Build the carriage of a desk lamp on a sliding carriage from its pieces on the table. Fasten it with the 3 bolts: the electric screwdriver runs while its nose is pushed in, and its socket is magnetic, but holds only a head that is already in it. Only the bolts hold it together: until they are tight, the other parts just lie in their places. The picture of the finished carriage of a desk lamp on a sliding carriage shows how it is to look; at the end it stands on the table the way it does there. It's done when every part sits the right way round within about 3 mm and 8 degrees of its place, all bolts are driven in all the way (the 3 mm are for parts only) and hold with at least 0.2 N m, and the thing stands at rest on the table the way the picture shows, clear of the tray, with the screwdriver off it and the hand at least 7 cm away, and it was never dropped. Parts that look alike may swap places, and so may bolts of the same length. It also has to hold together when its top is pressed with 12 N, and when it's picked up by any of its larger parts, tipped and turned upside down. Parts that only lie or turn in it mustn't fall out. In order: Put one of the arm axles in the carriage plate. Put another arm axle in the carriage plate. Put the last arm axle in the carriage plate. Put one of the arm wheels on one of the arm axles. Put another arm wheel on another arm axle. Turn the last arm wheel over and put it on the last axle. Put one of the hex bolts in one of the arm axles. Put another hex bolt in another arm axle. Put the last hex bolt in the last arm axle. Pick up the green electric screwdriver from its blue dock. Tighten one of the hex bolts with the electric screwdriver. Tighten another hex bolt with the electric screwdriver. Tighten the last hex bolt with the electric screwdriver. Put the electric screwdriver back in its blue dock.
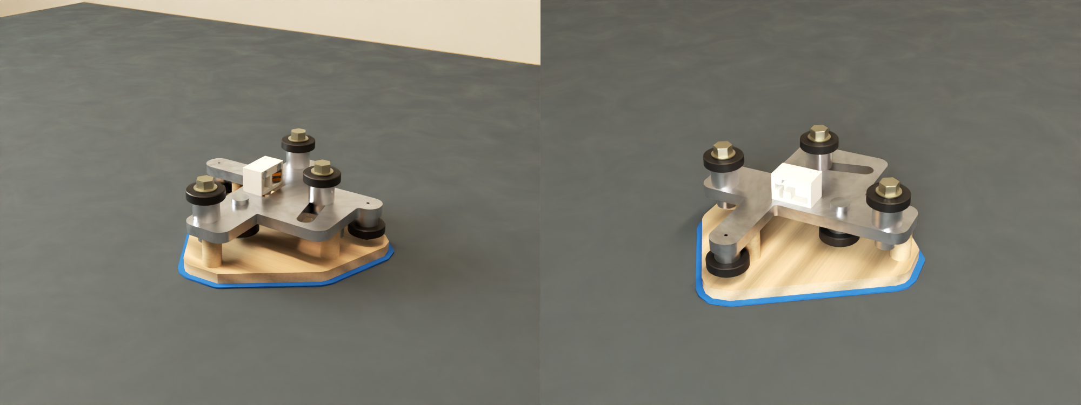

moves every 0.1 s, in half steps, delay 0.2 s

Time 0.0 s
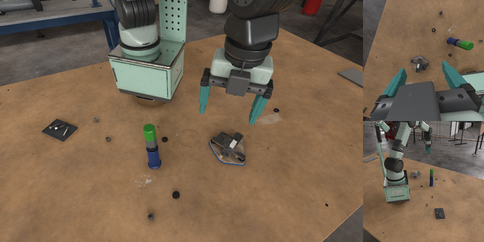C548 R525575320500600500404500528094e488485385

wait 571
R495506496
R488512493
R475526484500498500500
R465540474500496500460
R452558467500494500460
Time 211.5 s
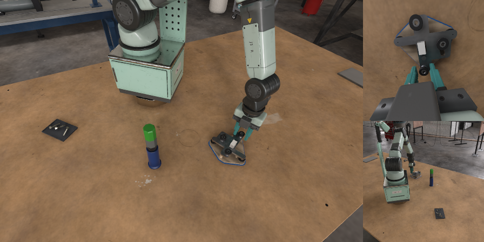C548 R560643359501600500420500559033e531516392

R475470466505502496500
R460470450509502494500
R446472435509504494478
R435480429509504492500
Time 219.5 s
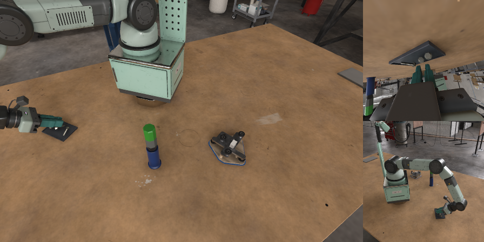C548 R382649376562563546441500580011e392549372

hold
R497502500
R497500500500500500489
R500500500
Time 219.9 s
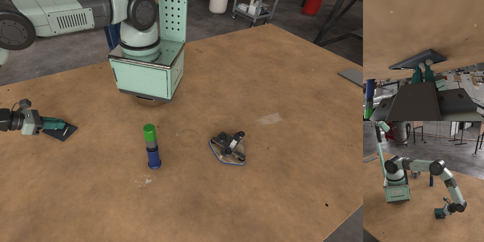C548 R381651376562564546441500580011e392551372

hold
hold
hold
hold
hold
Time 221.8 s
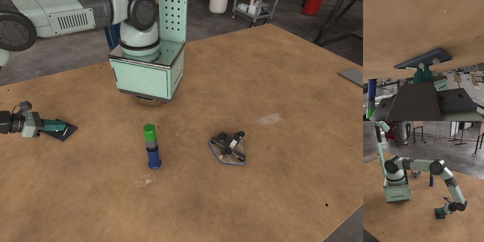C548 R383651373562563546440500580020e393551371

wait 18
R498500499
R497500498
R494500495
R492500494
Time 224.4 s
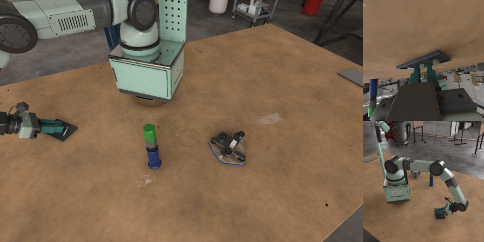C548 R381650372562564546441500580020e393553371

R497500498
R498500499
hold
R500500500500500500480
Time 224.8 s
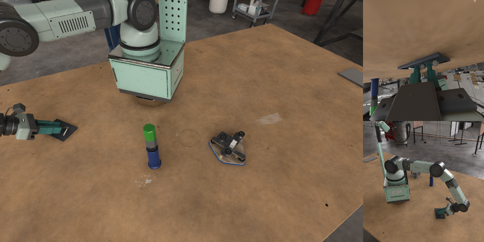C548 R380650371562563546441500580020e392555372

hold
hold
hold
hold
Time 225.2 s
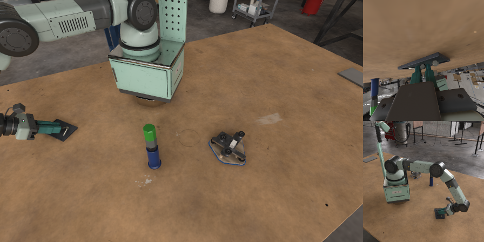C548 R380650371562563546441500580013e392555372

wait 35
R500496500
R501488498499498502500
R506478489498496503500
R511470476495494506500
R519468457492492511500
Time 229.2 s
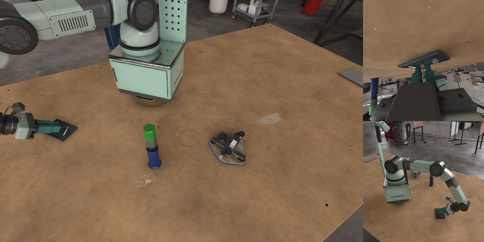C548 R380648370561564547439500580013e394551371

R528470439488488513500
R540474423484484518500
R549476417483482520500
R558478416481482518500
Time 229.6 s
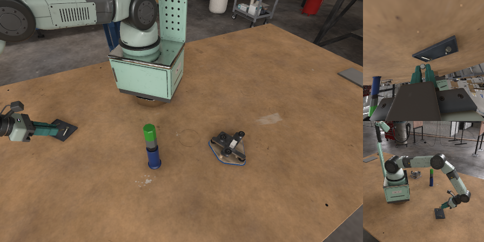C548 R386642358550574546433500574013e402540365

R561480418480482517500
R569480421480482517500
R575478423480484517500e580448477
R577478430481484516500
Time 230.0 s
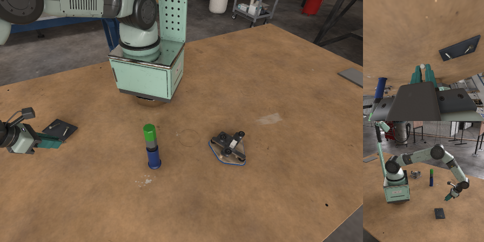C548 R400637340533586540423500564013e417528359

R578478436479484514500
R581478441479484514500
R582478447480484513500
R586478452479484512500
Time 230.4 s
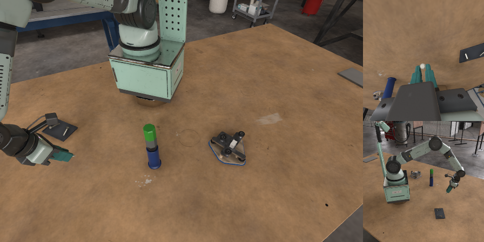C548 R419632324517595528415499553013e433517356

R592478457477484510500
R593480462480484510500
R595480466480484510500
R598480473478486509500
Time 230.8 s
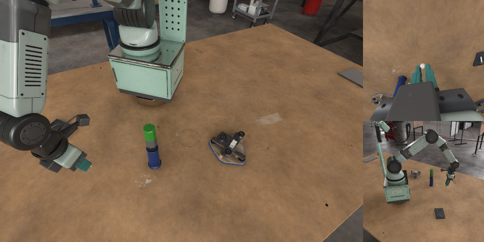C548 R436628316508598516410500544013e448508357

R598480479480486507500
R602480484480484507500
R603478489477484508500
R600478497478486506500
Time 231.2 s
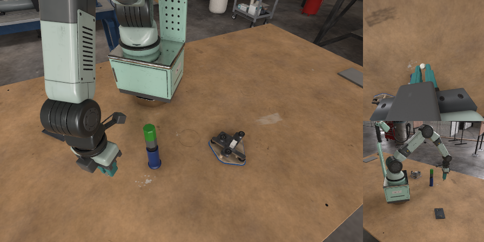C548 R458624311500600501406500533013e464502362

R603476502478484506500
R601476505478484506500
R601476508476484505500
R601488515476484505500
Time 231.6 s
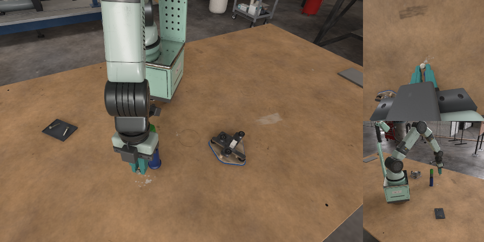C548 R480619311496599484402500522013e479496369

R596502525478484503500
R600514532476484502500
R595520533476486502500
R593526537476484502500
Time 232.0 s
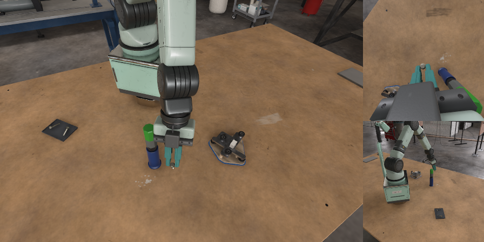C548 R504619317497593464400500509013e498495379

R587528540474484501500
R585530546476484499500
R582530551476484499500
R578530556474482498500
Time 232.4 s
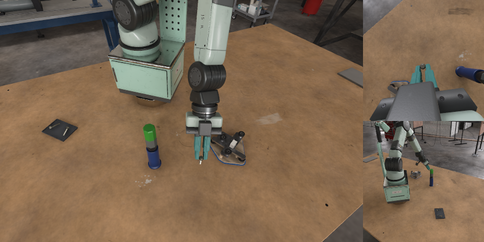C548 R521624324501586449400500498013e520502393

R574528558472482497500
R567526555475484496500
R557522550480486497500
R538516536486490499500
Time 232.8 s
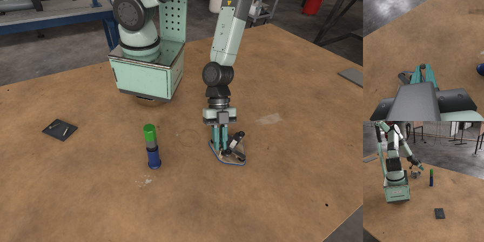C548 R538630336510575434401501485013e538514412

R523510522491494498500
R512506511
R504502505
R500500500500500500500
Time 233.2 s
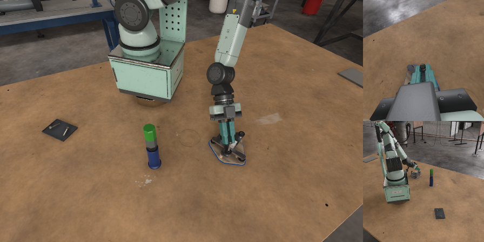C548 R544633342514570430402500480013e543520421

R500500500
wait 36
R500502500503500502500
R500504497509500502500
R501504496518500503500
R502504497524500505500
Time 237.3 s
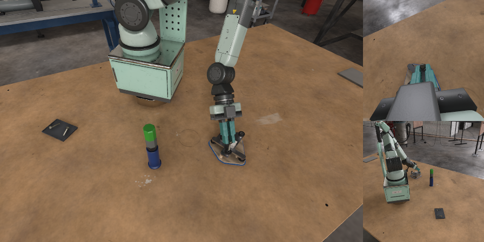C548 R544633342514571431402500480013e542519419

R504502495528500506500
R501502496530500507500
R502500494528500506500
R502500497528500506500
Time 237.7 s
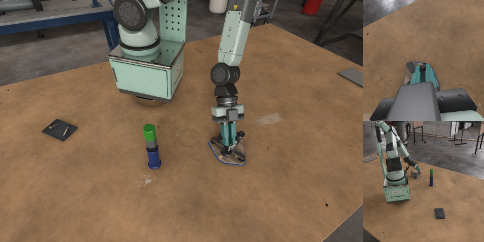C548 R544634341511582444402500481013e535511408

R502500497528500506500
R501500496526500505500
R501500496522500504500
R502504497513500502500
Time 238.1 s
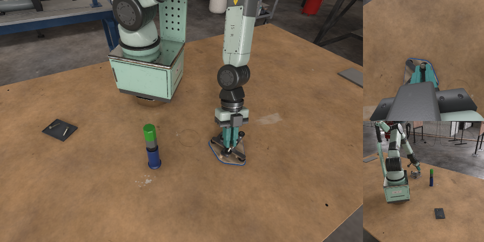C548 R544634340506593465402499481013e527507396

R500506497
R498504496
R500504497497500498500
R503502500490500497500
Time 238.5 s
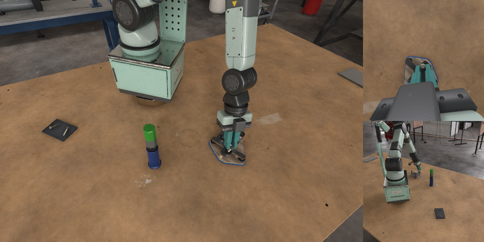C548 R544635339505595470402499481013e524507392

R500502503482500497500
R498502503478500496500
R498502503478500496500
R499502504478500496500
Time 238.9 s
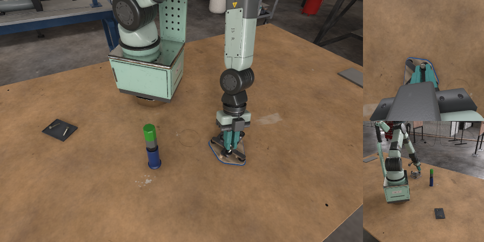C548 R544635339507592462402500480013e529509398

R499504504485500496500
R499506504490500497500
R498508503
R499512504
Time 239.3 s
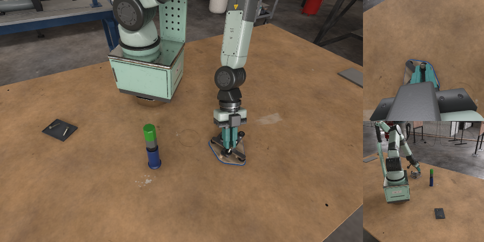C548 R544636340510586450402500480013e534512404

R499512502
R500512500
R500510500
R500510500
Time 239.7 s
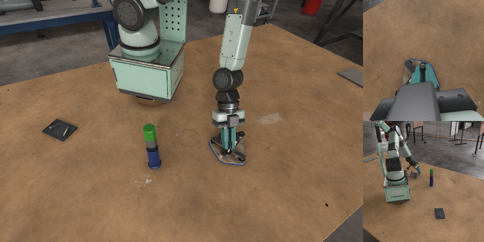C548 R544638341510585449402500480013e536514404

R500508500
R500506500
R500504500
hold
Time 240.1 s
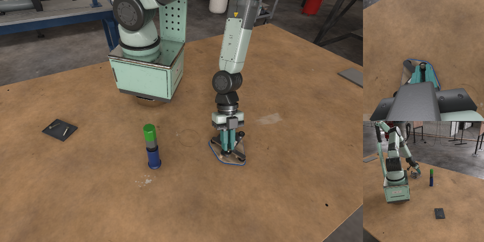C548 R544640341510585449402500480013e536516404

hold
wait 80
R500500500500500500514
R500500500500500500510
hold
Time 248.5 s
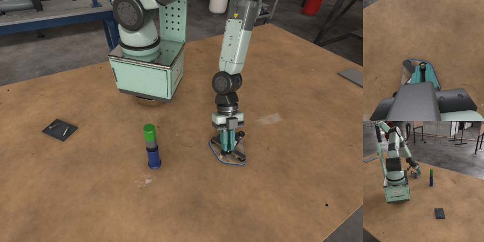C548 R544641341510585449402500480015e536516404

hold
hold
R500498500
R499496502
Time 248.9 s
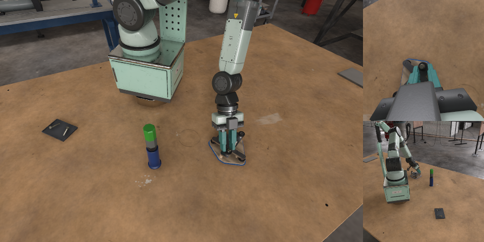C548 R544641341510585449402500480023e536516404

R498490503
R498484506
R493480502502500501500
R486478495504502501500
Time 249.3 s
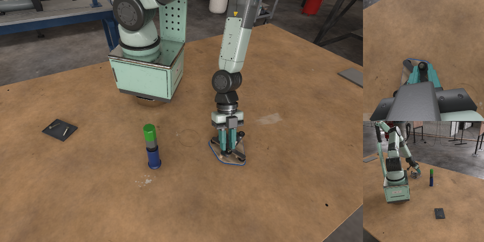C548 R543639342510585449402500480023e535514404

R470478477509506502500
R454482461513508502500
R441482446518512503500
R431482439520514503488
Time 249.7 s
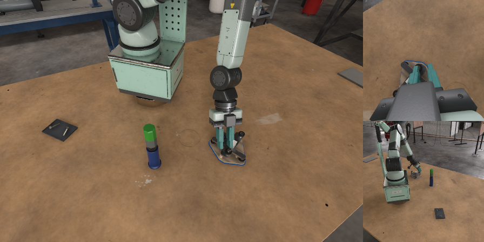C548 R537634337507588454401500484023e528508398

R418480436523514502500
R410482440524514501500
R407484448523514500500
R405486454522514501500
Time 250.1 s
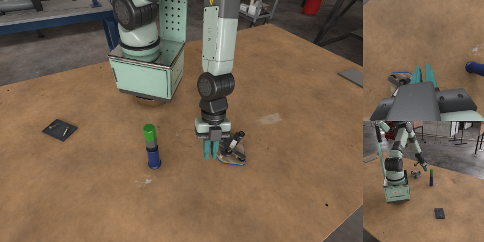C548 R520630324502595469400500495011e509502379

R399490458522514501500
R402492464520512500500
R394494468521514498500
R395496474521514498500
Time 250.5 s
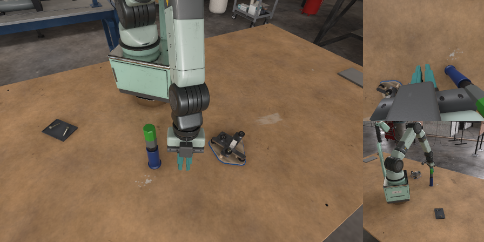C548 R496628314499599486400500506011e489501367

R392498482520514497500
R394502488520512497500
R396506495520512497500
R396508500520512497500
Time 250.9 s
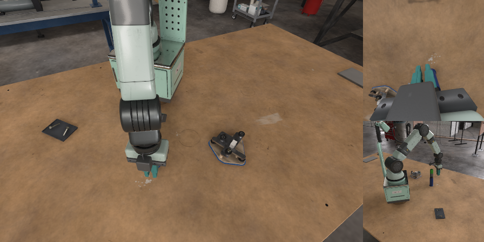C548 R473628311500600501401500516011e471504361

R394510506520512497500
R390514510520514497500
R395514517518514496500
R393514523518512496500
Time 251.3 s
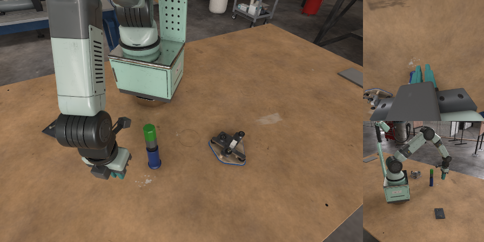C548 R453630312503599514403500524011e456509356

R398514529519512494500
R401512536519512494500
R403510543518512493500
R403510550518514493500
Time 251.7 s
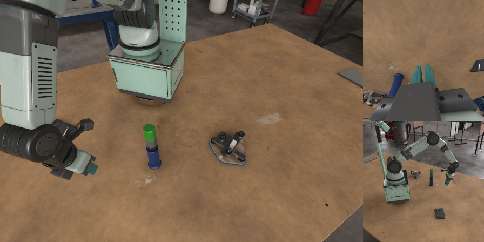C548 R430632318509596527406500533011e442516354

R408510556518514493500
R413510560518512493500
R414510565519512492500
R418510566519512492500
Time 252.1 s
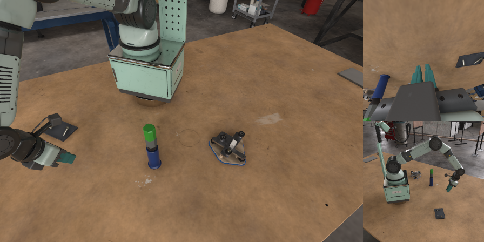C548 R410635330518591538409500542011e428522356

R421512573520514490500
R426514572520514490500
R433514577518514489500
R439514582518514489500
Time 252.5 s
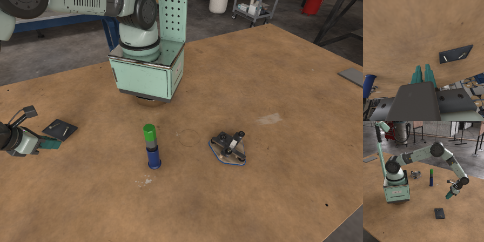C548 R393637346529583548414500551011e414530360

R443518590518514489500
R451522589518514489500
R457524585517514488500
R463524577517512488500
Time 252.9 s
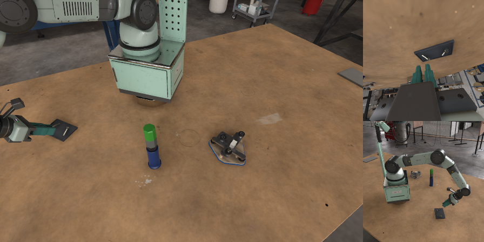C548 R381641364541573555420500560011e402539365

R475518554512508491500
R485514536506506495500
R492508521504504498500
hold
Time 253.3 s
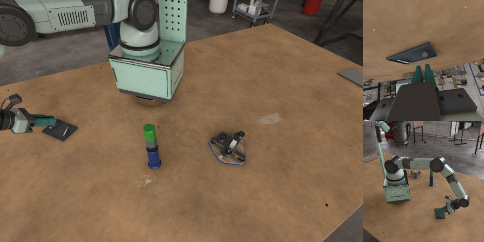C548 R375645377550564558425500566011e394548371

hold
hold
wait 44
R498506499
R498512496
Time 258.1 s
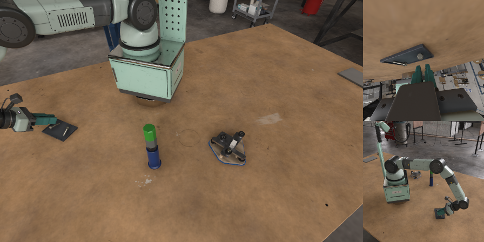C548 R374645378551564558425499566011e394549371

R500520497
R501524498
R500520500
R499512502
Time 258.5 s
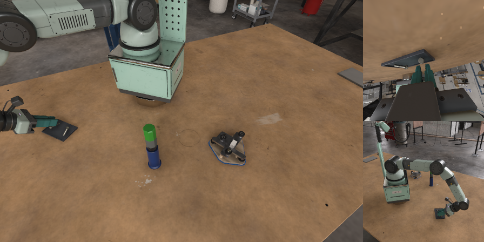C548 R374650377551564558425500566011e394552371

hold
hold
R500500500500498500489
hold
hold
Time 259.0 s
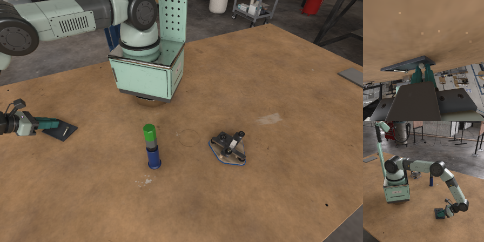C548 R374651378551564558425499566011e393554371

hold
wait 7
R501498498
R501496498
R504496495
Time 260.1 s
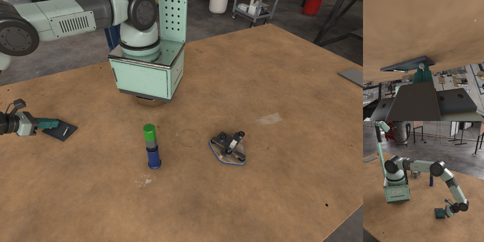C548 R374651378550564558425499566005e394554371

R506498495
R506502495
R505504496500500500515
hold
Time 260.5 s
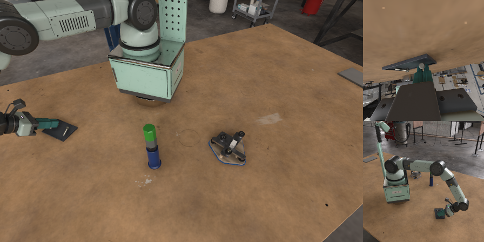C548 R375650377550564558425499566005e394553370

hold
hold
hold
hold
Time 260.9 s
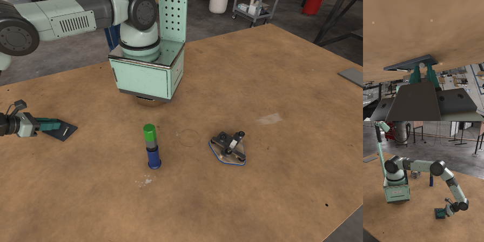C548 R376651376550564558425499566020e394553370

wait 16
R498500499
R495500496
R493500492
R493500490
R491500488
R488502489
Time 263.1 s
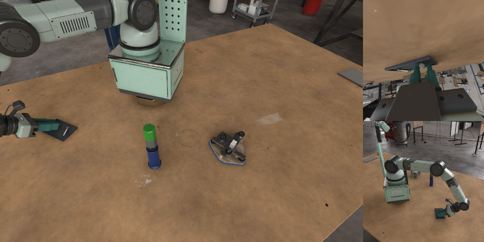C548 R374650375550564558425499566020e394555370

R492502494
R497500498
hold
hold
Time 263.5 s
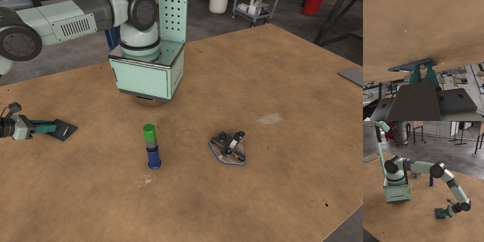C548 R373651373550564558425499566020e394557370

R498500499501500498480
hold
hold
hold
hold
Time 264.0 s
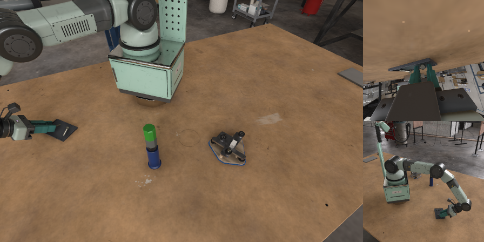C548 R373651373551563559425500566014e394558370

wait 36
R501494498
R502488497499500502500
R508478486495498504500
R516470472494494505500
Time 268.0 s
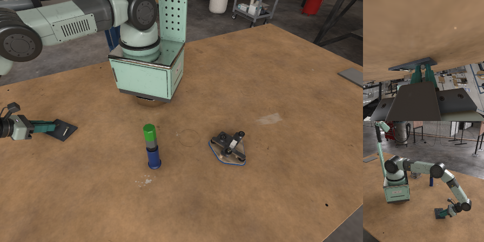C548 R373649373551563558425500566013e394557370

R527468450488488509500
R536470432484484511500
R544474421483482512500
R553478415480480513500
